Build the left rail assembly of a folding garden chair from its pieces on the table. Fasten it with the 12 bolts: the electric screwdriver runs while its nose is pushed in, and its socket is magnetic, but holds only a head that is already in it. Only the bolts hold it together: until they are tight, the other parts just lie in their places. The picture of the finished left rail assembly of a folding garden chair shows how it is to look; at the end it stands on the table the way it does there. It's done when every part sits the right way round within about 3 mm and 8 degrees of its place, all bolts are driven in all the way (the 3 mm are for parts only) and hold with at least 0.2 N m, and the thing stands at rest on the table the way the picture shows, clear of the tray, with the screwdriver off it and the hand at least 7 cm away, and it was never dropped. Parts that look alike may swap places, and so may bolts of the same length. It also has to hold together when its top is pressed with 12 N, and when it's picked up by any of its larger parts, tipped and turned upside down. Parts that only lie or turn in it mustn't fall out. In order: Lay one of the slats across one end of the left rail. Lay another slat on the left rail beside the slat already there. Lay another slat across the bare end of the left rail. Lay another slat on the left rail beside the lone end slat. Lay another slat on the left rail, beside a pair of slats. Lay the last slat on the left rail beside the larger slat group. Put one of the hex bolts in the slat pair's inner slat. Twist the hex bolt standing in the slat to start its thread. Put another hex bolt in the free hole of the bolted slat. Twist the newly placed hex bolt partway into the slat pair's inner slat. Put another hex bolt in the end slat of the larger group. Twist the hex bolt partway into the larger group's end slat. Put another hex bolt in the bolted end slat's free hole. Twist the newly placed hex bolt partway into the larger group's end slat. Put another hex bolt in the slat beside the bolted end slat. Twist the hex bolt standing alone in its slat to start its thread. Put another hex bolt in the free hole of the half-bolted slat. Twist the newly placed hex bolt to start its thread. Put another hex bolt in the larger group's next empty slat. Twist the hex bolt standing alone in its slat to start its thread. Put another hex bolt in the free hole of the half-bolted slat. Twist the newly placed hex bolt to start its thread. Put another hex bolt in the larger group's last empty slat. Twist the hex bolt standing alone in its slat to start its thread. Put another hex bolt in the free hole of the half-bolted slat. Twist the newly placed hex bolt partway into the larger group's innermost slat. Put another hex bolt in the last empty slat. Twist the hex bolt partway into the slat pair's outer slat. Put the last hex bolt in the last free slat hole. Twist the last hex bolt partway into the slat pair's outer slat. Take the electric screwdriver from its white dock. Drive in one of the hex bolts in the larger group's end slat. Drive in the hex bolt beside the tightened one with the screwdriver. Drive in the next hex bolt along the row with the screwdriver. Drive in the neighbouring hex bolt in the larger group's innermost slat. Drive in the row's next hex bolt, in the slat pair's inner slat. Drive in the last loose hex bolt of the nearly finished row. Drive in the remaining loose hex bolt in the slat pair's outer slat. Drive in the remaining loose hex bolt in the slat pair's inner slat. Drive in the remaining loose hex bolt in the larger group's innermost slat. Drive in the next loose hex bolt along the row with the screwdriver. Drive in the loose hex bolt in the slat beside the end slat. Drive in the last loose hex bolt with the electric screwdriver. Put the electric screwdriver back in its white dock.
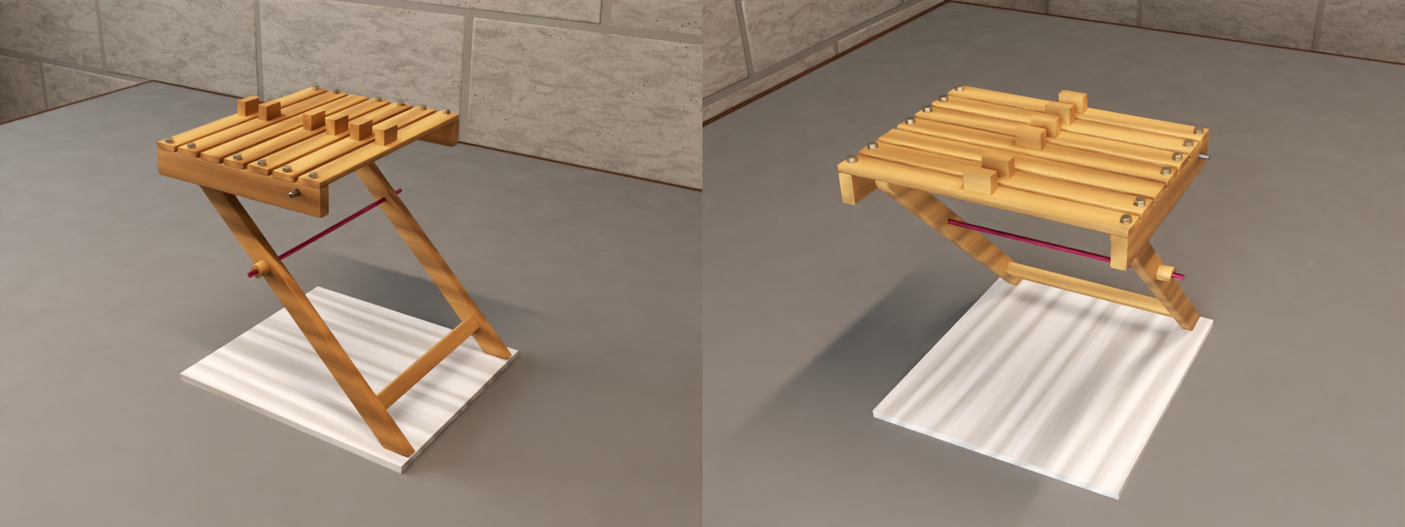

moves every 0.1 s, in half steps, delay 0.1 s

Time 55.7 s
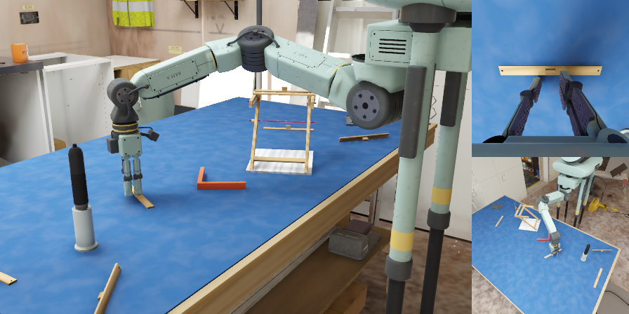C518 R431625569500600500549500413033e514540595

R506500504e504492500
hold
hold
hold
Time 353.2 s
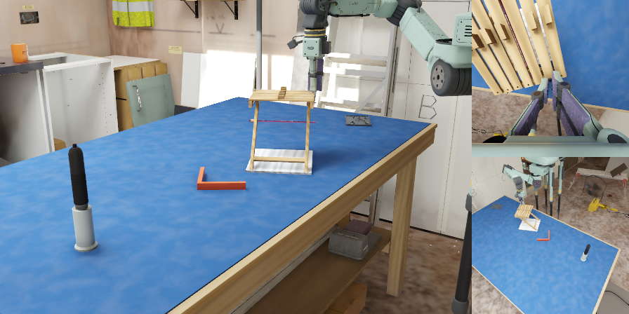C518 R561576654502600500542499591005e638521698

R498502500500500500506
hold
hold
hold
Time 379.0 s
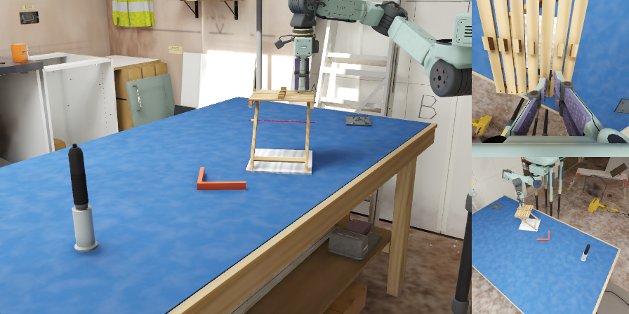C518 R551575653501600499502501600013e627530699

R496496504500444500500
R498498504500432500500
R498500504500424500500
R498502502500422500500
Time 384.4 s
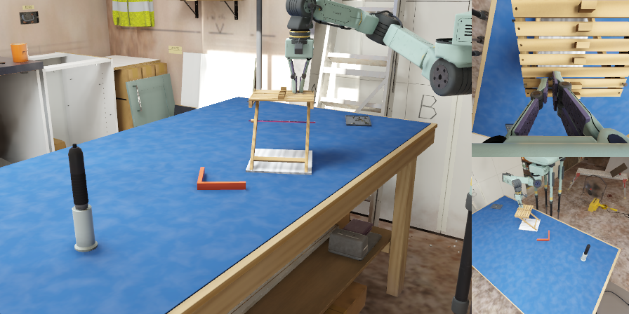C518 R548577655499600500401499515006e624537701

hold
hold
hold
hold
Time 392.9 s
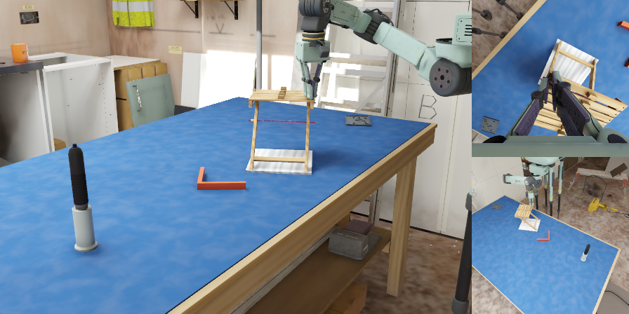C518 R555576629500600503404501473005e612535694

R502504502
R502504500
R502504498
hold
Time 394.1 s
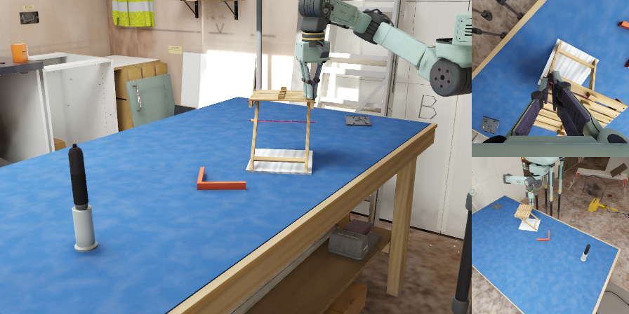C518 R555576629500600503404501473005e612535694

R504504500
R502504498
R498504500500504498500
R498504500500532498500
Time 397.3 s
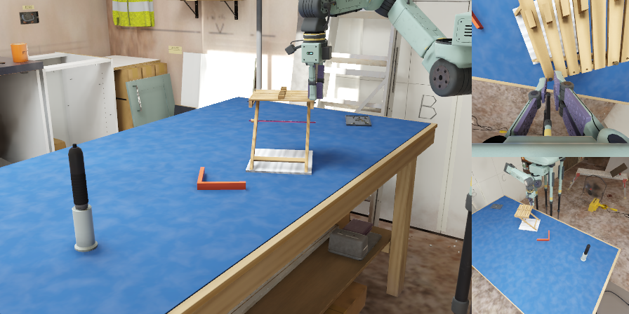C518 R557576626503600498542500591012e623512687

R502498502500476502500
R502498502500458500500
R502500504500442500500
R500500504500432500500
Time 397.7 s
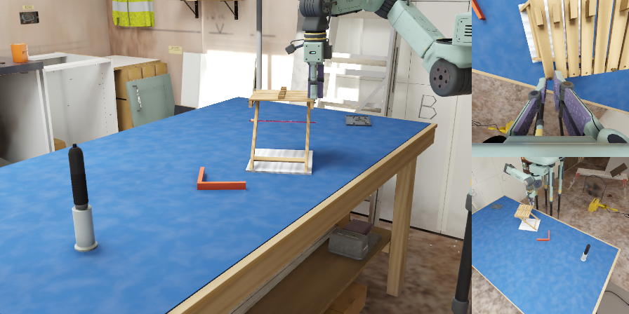C518 R557576627503600499520501598012e622516689

R500500504500430500500
R498500502500430500500
R498500504500430500500
R498500504500430500500
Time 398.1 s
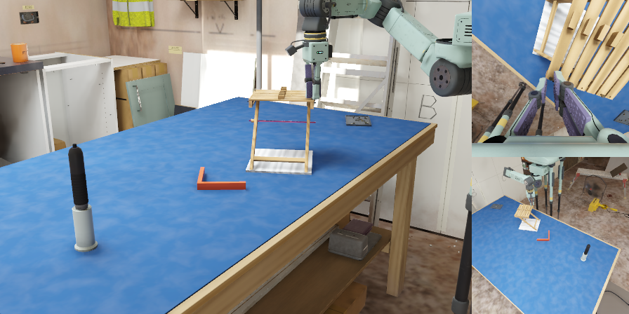C518 R557576628503600500470501595012e619523692

R498502502500430498500
R498500502502430500500
R498500502502430500500
R498500502500428500500
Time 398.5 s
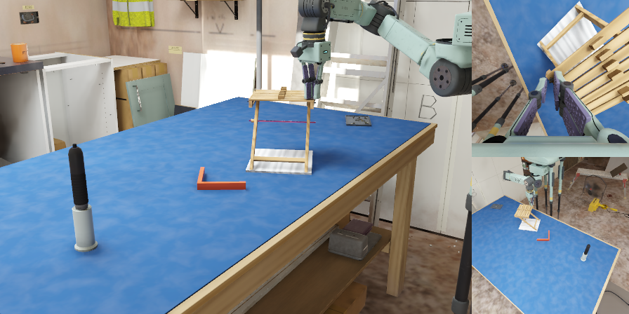C518 R557576628502600502427501568012e615530693

R496500502500428500500
R494502502500430500500
R496502500500430500500
R496500500500430500500
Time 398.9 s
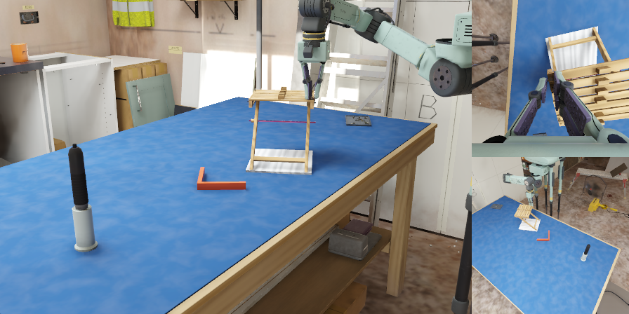C518 R556576629502600502403501523012e612536694

R498500498500430500500
R498500500500444500500
R498500500500466500488
R500500500502484500500
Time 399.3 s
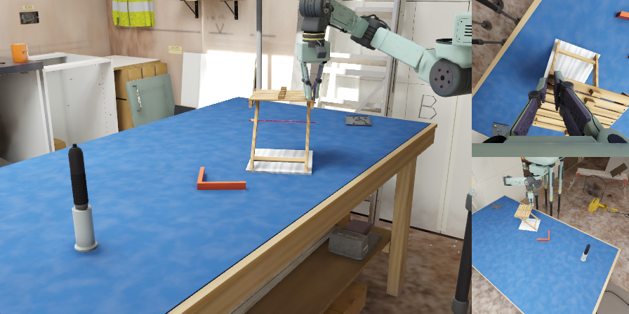C518 R555576629500600502402501478012e610541694

hold
hold
R500502500
hold
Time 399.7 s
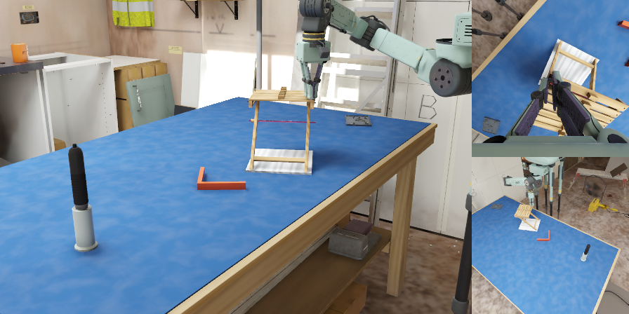C518 R555576628500600503403501474006e609540694

R500504500
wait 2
R502504500500526500500
R502504500500560500500
R504502500500582500500
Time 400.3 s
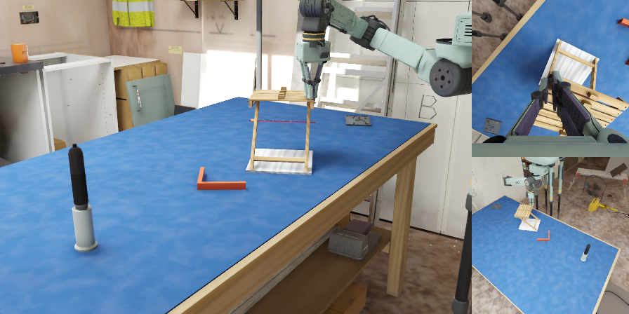C518 R556576629500600503401501486006e610538694

R504504500498590500500
R504504498498588500500
R504504498500588500500
R504504498500588498500
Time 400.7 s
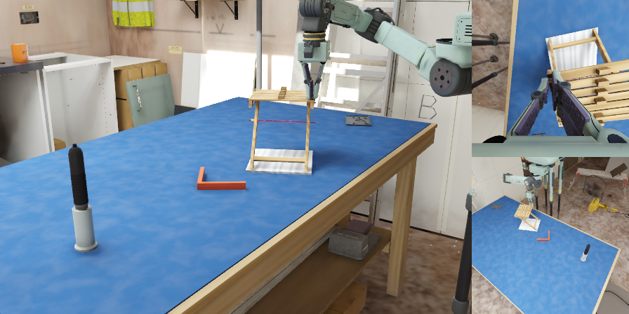C518 R556576628502600502412501548006e614531694

R502504496500590498500
R502504496500588500500
R502504496500588500500
R502504496500590500500
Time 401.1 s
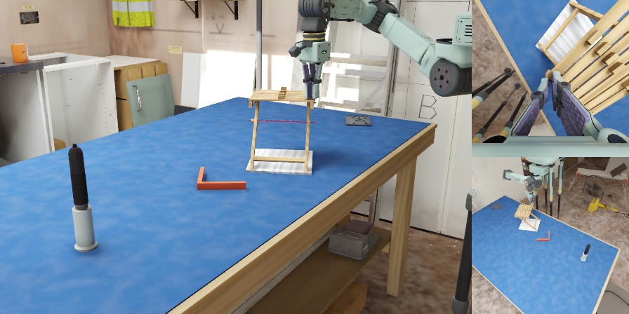C518 R557576628503600501452501588006e617525692

R500504496500588500500
R500504496500590500500
R500504496500590500500
R500504496500564500500
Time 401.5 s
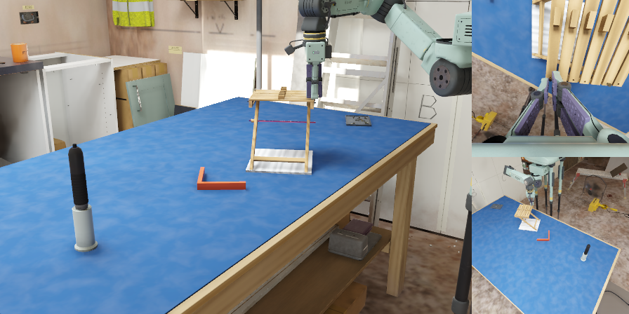C518 R557576627503600499522501598006e623514688

R500504498500530500500
hold
hold
hold
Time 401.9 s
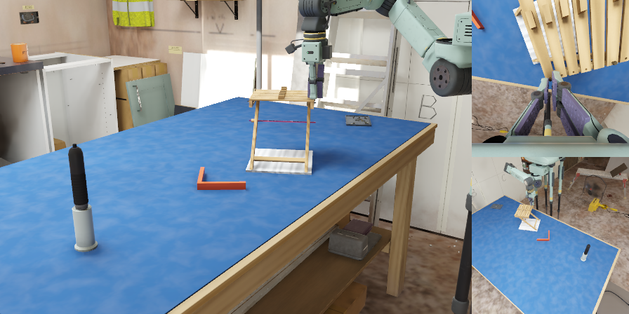C518 R557576627503600498542501591006e624512687

hold
hold
R500504500500500500514
R500504500500500500506
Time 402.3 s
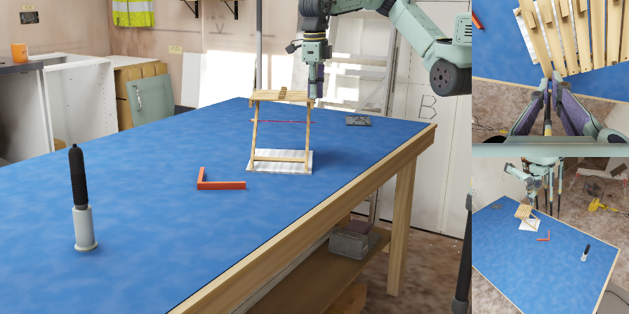C518 R557576627503600498542501591006e624512687

hold
hold
hold
R500498500500490502500
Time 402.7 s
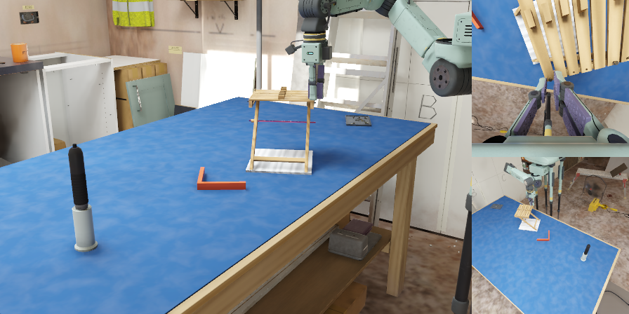C518 R557576627503600498542501591012e624512687

R500498502502478502500
R500498502502460500500
R500498502500442500500
R500500502500432500500
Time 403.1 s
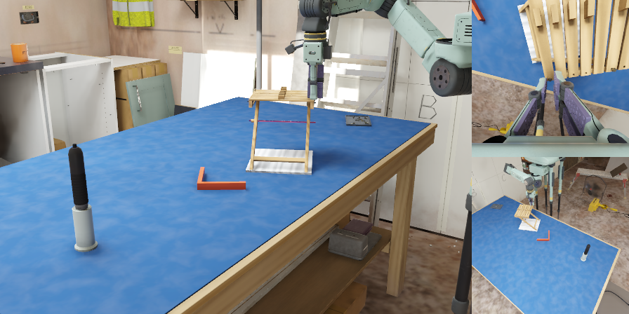C518 R557576627503600499522500598012e622516689

R500500504500428500500
R500500504500430500500
R498500504500430500500
R498500502502430500500
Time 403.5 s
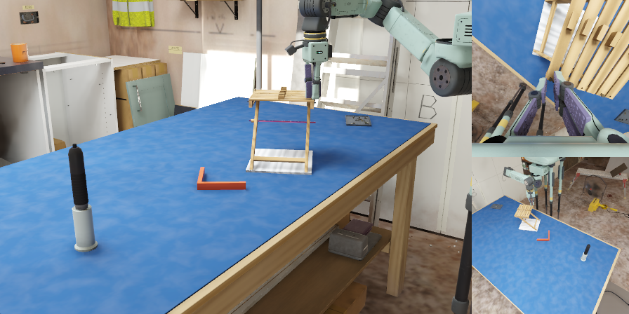C518 R557576628502600500471501596012e619523692

R498500502502430500500
R498502502500430500500
R498502502500428498500
R498500502500428500500
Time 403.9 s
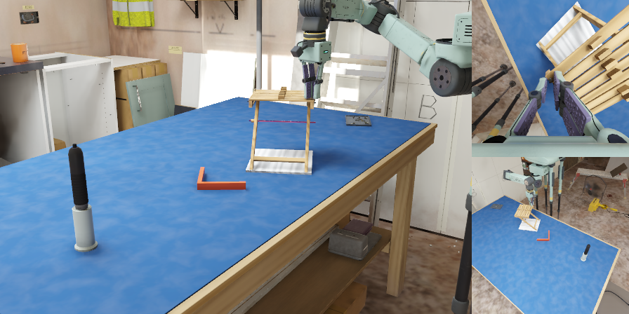C518 R557576628502600501427500569012e615529693

R498500502500428500500
R498500502500428500500
R496500500500430500500
R496500500500430500500
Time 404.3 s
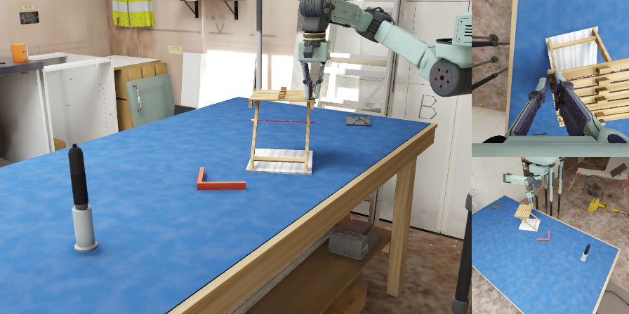C518 R556576629501600502403501523012e612536694

R496500500502430500500
R496500500502444500500
R498500500500464500488
R500500500500482500500
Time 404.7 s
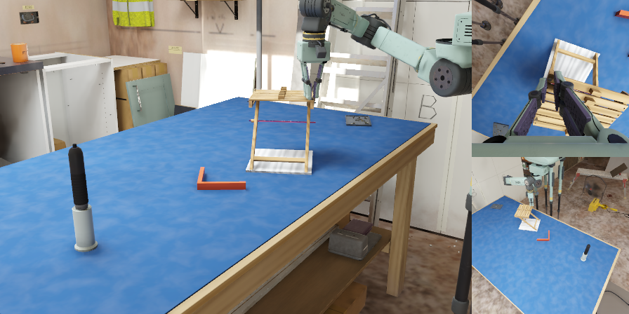C518 R555576629500600503402501478012e610540694

hold
R500502500500498500500
hold
R500504500
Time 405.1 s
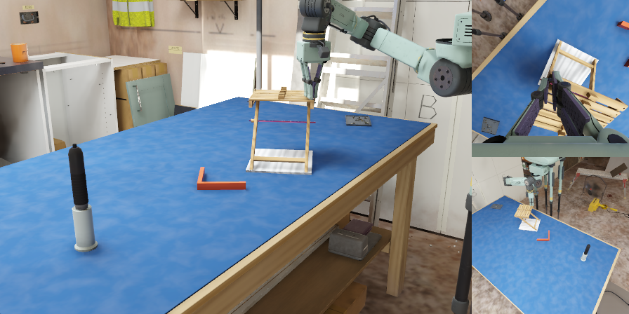C518 R555576628500600503404500473006e610540694

hold
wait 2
R502504500500524500500
R504504500500558500500
R504504500500580498500
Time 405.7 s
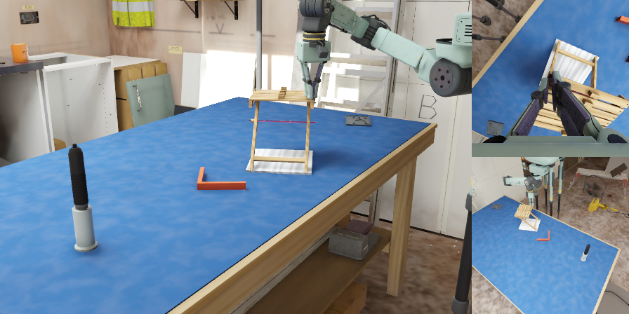C518 R556576629500600503401500485006e610540694

R504504500500588498500
R504504498500590500500
R504504498500588500500
R504504498500590500500
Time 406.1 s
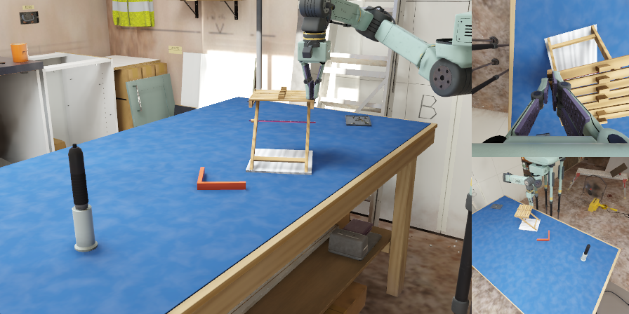C518 R557576628502600502415500553006e614531694

R504504498500592500500
R502504496500592500500
R502504496500590500500
R502504496500590500500
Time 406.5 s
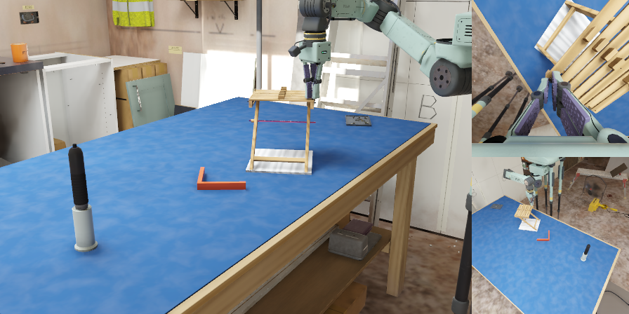C518 R557576628502600501458500591006e618525692

R500504496500590500500
R500504496500590498500
R500504496500588498500
R500502498500568500500
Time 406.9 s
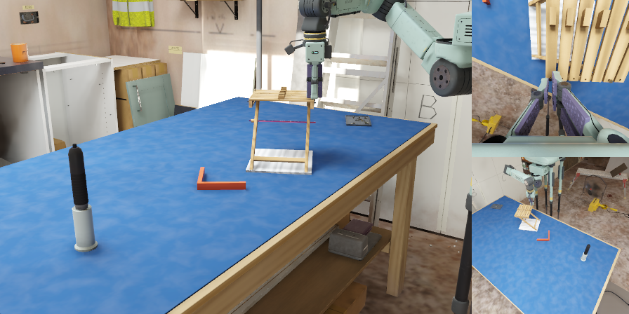C518 R557576627503600499520500598006e622516689

R500498500500534500500
hold
hold
hold
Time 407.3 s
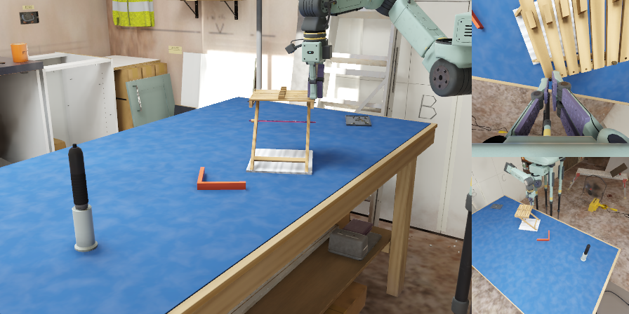C518 R557576627503600499542500591006e624512687

hold
hold
Re498508504
hold
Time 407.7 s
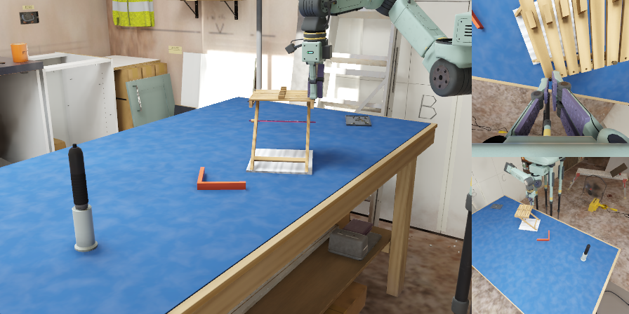C518 R557576627503600499542500591006e624512687

hold
Re498506504
Re494514508
Re492518510
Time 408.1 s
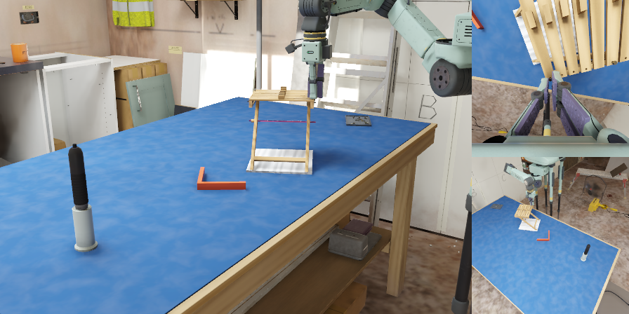C518 R557576627503600499542500591006e623513687

R500500500500500500514e492520510
R500500500500500500506
hold
hold
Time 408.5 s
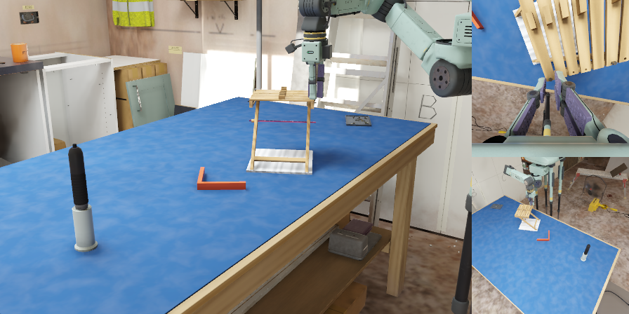C518 R557576627503600499542500591012e622517689

hold
hold
hold
hold
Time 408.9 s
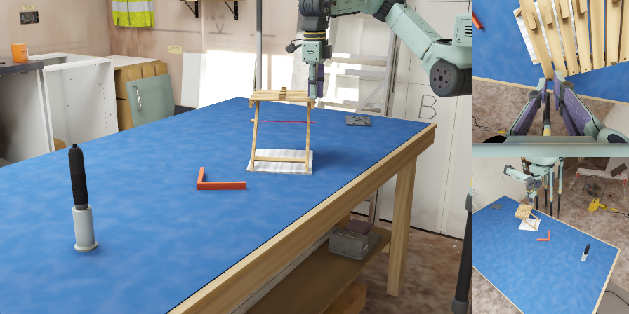C518 R557576627503600499542500591012e622517689

hold
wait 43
Re498506504
R502496500e494512508
R502490500e494516508
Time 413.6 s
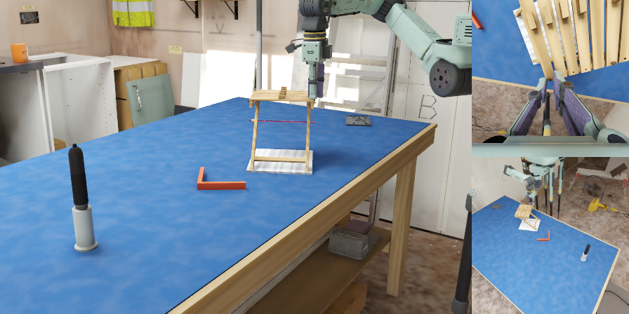C518 R557575627503600499541500591012e621518690

R502482504e496516508
R506478516500498500503e502522514
R514480534500492500500e512534528
R524486552500488500500e526542536
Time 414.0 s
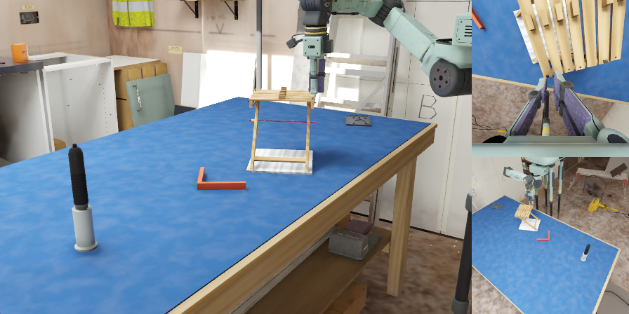C518 R559571630502600499539500592016e622523693

R534492570500484500496
R540494584502482500500
R545494596502480500500e584520536
R547498598500480500500
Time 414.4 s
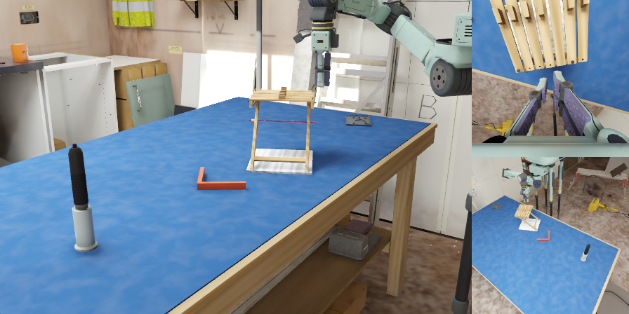C518 R566570644502600499529500596012e630528699

R545502598500480500500
R543512594502480500500e578528522
R542522588502480500500e584510512
R542532582502482498500e586502504
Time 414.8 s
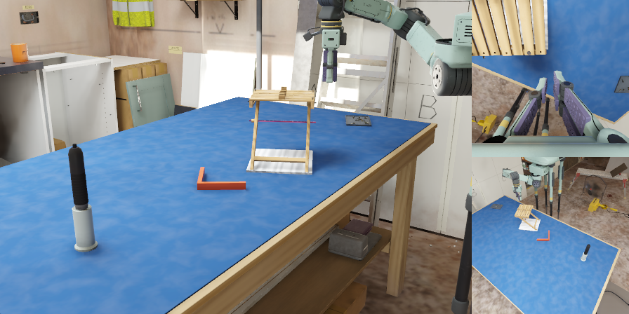C518 R576572667501600499513501599012e653535706

R542538586500482500500e584504500
R540544586500482500500e580506496
R540544582500482500500
R540546578502482500500
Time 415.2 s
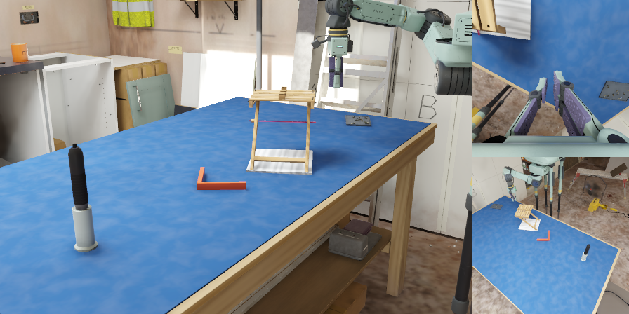C518 R585581684501600499500501600012e670538706

R538548580502482500500e562516492
R540550580502484500500e560508488
R542550580502484500500
R542552578500482502500
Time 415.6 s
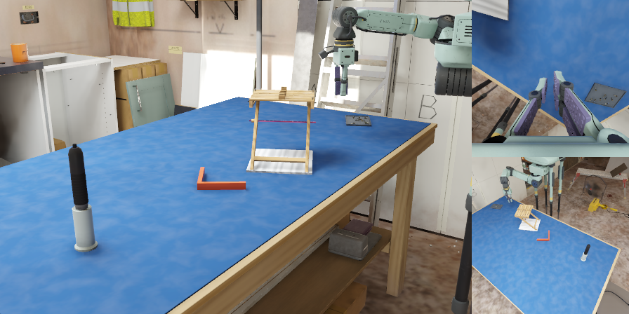C518 R594591701501600500487501599012e682543705

R542554578500482502500
R542552578502482500500
R542552584502482500500
R538552584500482500500
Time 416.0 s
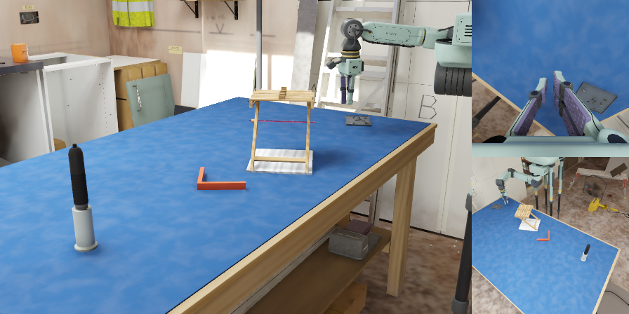C518 R603602718501600499474501597012e691552703

R538554582500484500500
R536556582502484500500
R536558582502482500500
R534554576502482500500
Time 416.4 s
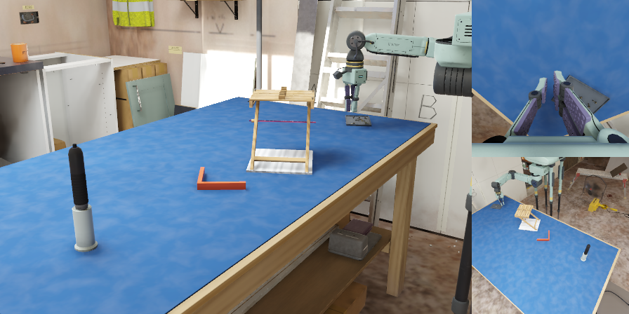C518 R610613733500600499464501593012e694558703

R530544566502486502500
R524532552502490502500
R516522536502492500500
R508512520
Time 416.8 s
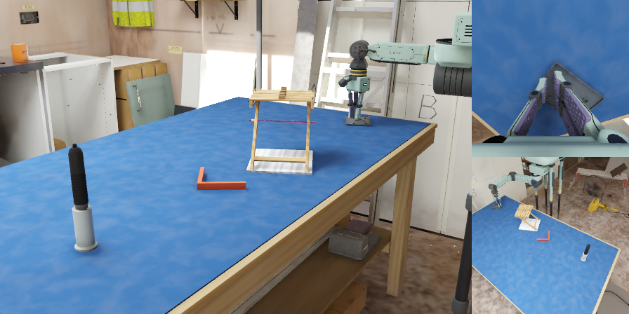C518 R616622747500600499454501589012e695563702

hold
hold
hold
R500500500
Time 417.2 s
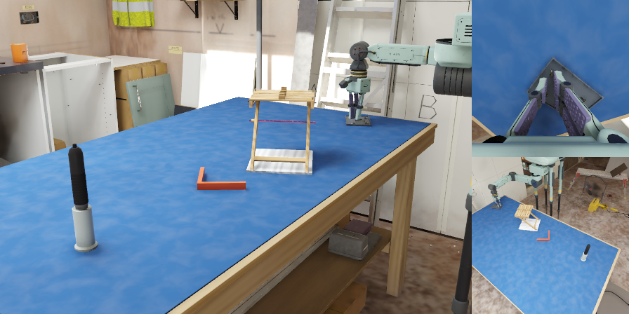C518 R617623747500600500454500589012e695563702

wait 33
R500502500
R498506500500504500500
R498510500500508500500
R498512500500510500500
R498514500
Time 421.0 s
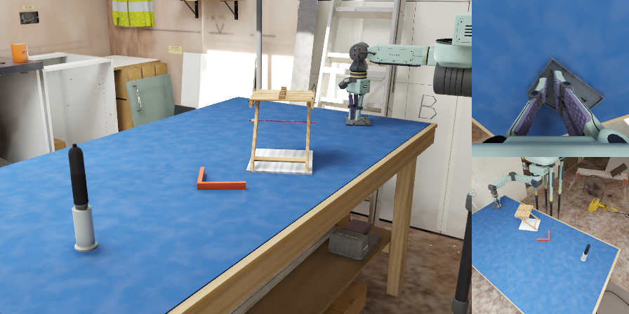C518 R616624747500600500457500590012e694564703

R498514500
R500514500
R500510502
R500506500
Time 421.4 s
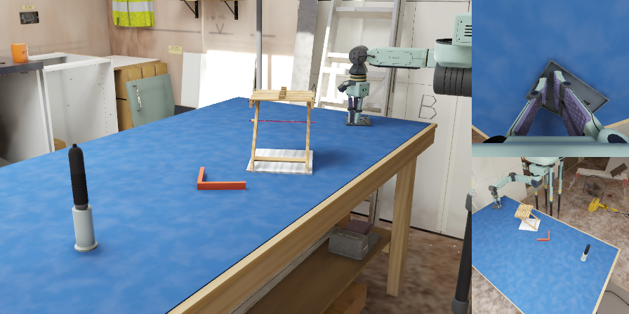C518 R616627747500600500459500591012e694565703

R500502500
R500502500
R500502500500502500489
R500502500
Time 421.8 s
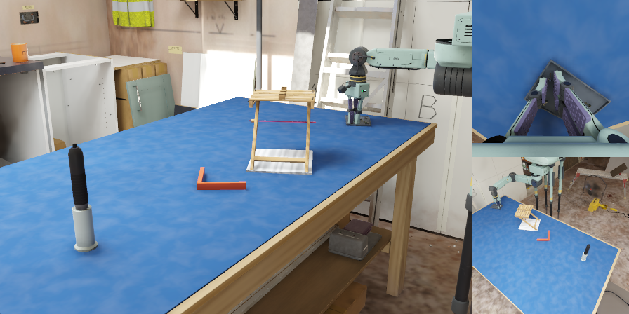C518 R616627748500600500459500591012e694566703

hold
hold
hold
R500502500
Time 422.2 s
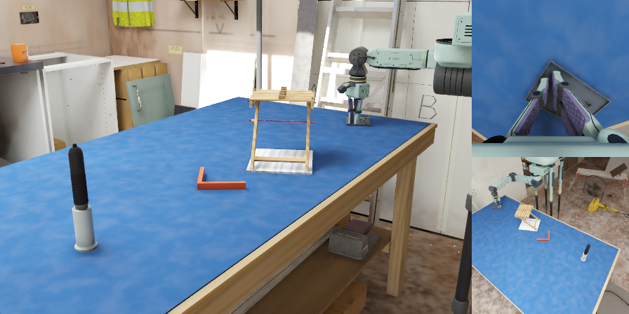C518 R616628748500600500459500591007e694566703

hold
hold
R500504500
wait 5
Re500456500
hold
R500498500
